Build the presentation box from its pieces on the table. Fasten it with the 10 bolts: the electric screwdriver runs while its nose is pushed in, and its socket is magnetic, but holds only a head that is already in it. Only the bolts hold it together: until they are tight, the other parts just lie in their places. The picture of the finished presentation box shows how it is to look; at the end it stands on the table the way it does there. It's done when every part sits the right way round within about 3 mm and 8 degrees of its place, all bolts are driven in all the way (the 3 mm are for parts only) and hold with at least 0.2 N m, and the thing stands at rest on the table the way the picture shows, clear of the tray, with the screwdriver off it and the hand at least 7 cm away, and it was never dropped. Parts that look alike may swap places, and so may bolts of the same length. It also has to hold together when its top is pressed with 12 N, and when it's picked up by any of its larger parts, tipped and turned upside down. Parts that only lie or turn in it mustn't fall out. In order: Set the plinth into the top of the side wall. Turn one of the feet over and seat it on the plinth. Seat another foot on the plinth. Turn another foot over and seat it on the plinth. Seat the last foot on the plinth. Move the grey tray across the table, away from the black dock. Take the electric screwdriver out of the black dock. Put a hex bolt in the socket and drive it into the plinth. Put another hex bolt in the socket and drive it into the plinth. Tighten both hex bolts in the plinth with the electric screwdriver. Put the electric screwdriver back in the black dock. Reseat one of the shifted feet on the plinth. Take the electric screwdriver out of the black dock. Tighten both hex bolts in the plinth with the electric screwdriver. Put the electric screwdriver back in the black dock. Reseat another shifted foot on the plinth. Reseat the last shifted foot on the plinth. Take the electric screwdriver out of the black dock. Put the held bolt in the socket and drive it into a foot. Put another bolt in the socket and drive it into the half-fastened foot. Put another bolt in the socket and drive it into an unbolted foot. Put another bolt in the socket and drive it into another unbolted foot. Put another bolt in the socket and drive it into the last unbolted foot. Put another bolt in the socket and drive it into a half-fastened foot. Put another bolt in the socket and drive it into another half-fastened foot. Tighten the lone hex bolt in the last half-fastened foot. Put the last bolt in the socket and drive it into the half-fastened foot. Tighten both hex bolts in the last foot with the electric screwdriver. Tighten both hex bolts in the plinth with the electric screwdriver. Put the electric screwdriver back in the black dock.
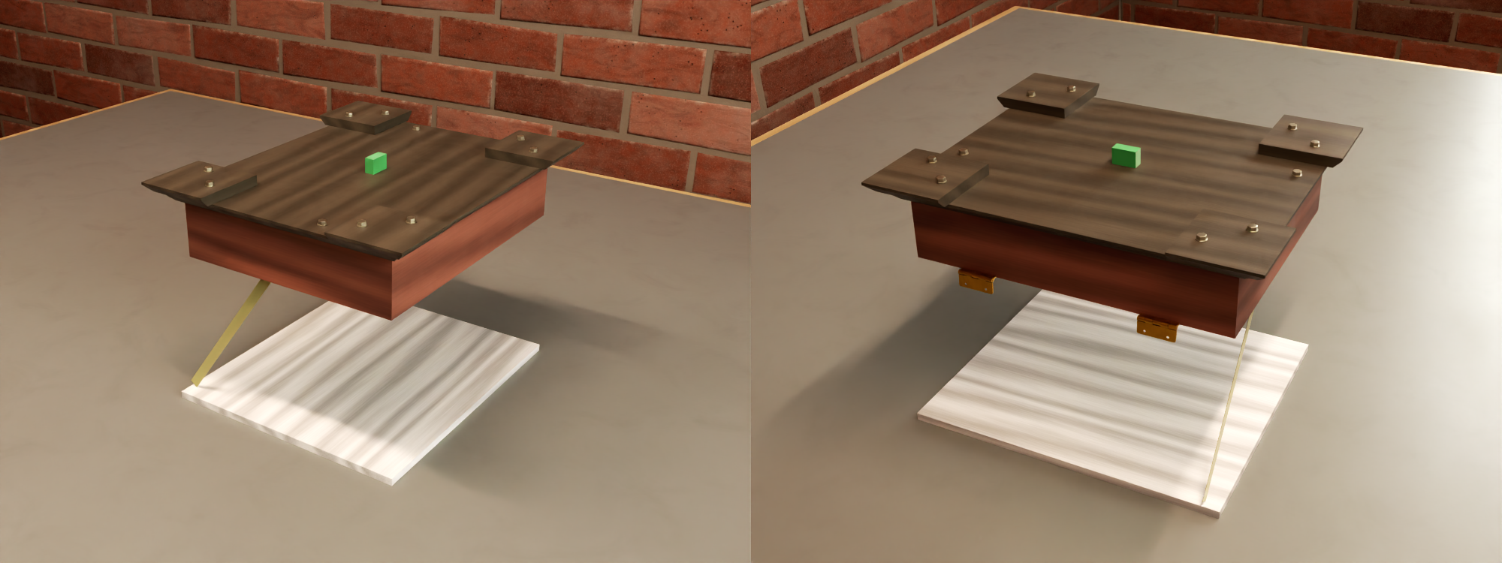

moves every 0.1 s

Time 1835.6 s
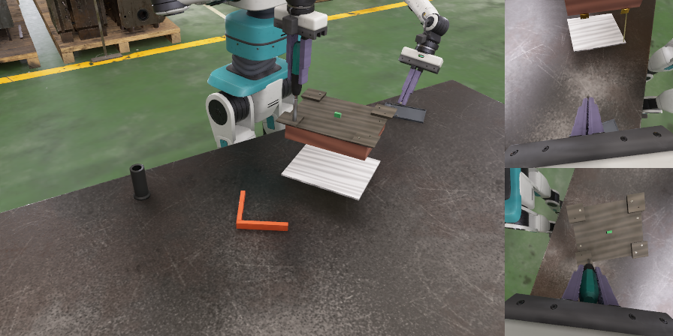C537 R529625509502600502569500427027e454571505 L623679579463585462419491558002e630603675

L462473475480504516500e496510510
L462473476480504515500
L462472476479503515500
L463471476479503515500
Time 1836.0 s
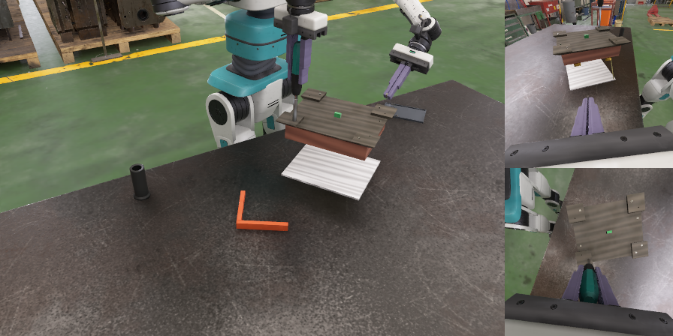C537 R529625509502600502569500427027e454571505 L606666568444558442424491565002e628609679

L465470476478503514500
L465471476478502514500
L465473477480501514500
L469477479482501512500
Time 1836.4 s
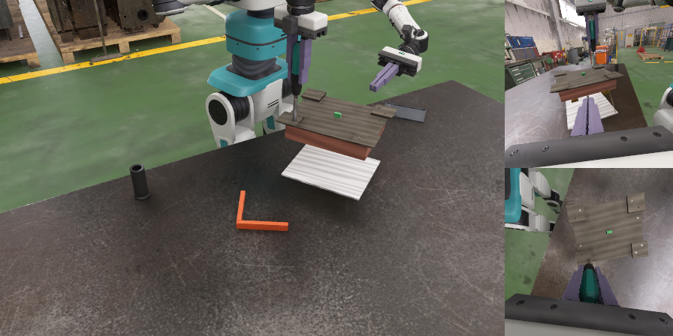C537 R529625509502600502569500427027e454571505 L591654558433525430427497569002e623620678

L478484485487501508500
L488490491492500505500
hold
L499499499
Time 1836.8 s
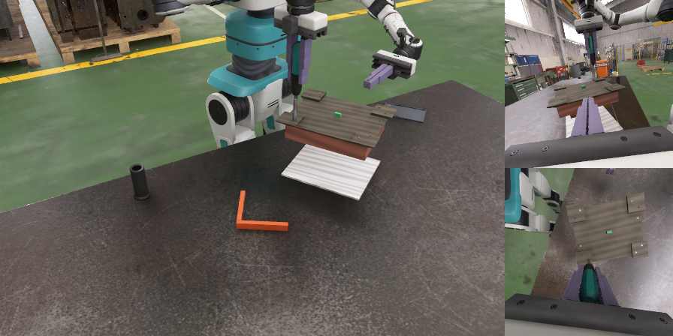C537 R529625509502600502569500427027e454571505 L586650554432513428428500569002e620627675

L500500500
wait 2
R500499500
R500498500
R500496500
R499494500
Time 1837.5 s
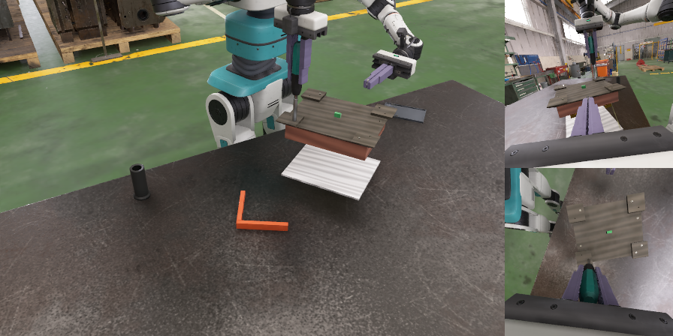C537 R529625509502600502569500427027e454571505 L586650554432514428428500569002e620627675

R499490501
R500488501
R503487502500502500500
R506487504500505500500
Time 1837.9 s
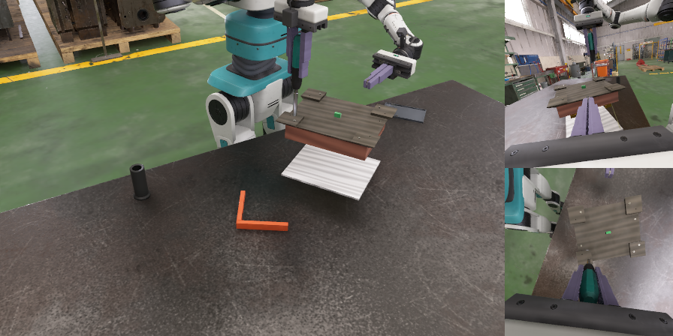C537 R529620509502600502568500426027e454569505 L586650554432514428428500569002e620627675

R513487510500510500500e513488500
R522489518500517500500
R530491524500523500500
R535493528500526500500
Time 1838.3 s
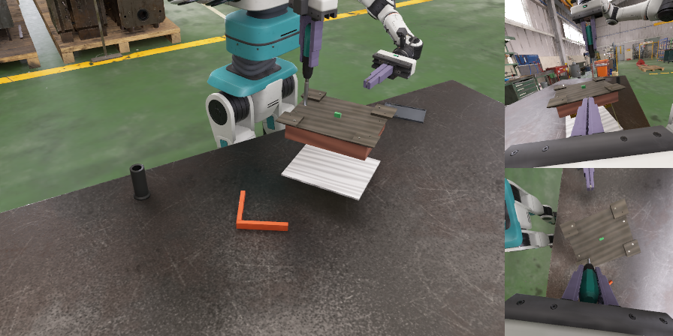C537 R538616516502600501548500412027e464563505 L586650554432514428428500569002e620627675

R537494531500528500500
R538494532500529500500e542480508
R540495532500529500500
R541496532499529499500
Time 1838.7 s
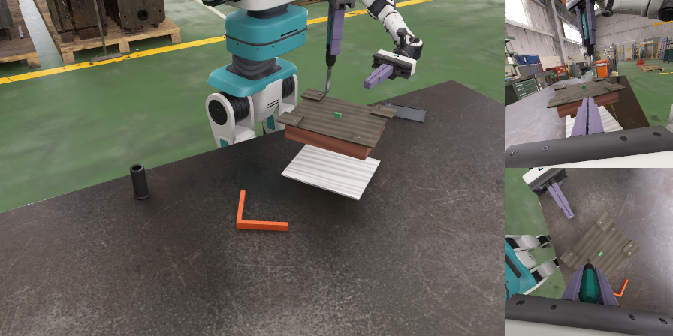C537 R555614530501600500506500400027e483555508 L586650554432514428428500569002e620627675

R540495531499529499500
R539493530500530499500
R538494530500529499500
R537496530500528499500e537486526
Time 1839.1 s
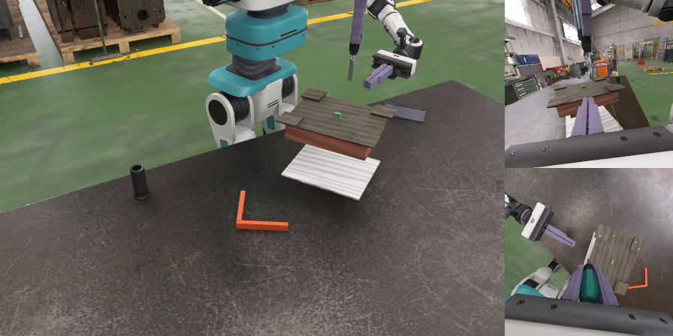C537 R572612544501600499462499408027e503549517 L586650554432514428428500569002e620627675

R533498527500526499500
R527499522500522499500
R519502515500515498500
R510503509500508499500
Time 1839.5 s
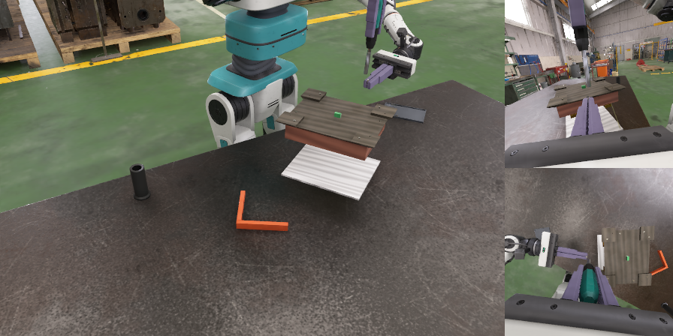C537 R585612554502600498434500425027e515546526 L586650554432513428428500569002e620627675

R504503504500503500500
R502501501500501500500
hold
hold
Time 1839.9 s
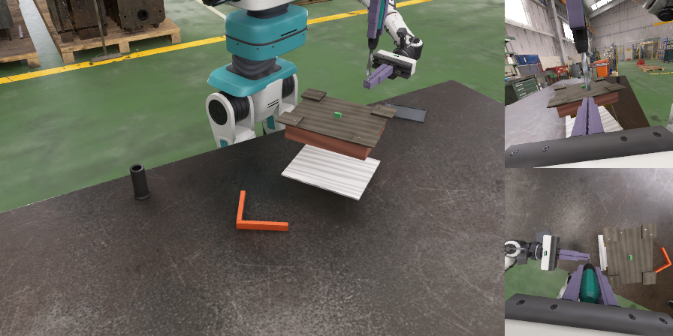C537 R586613555502600498432500427027e516547527 L586650554432514428428500569002e620627675

hold
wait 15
R500502500
R501504499
R502506498
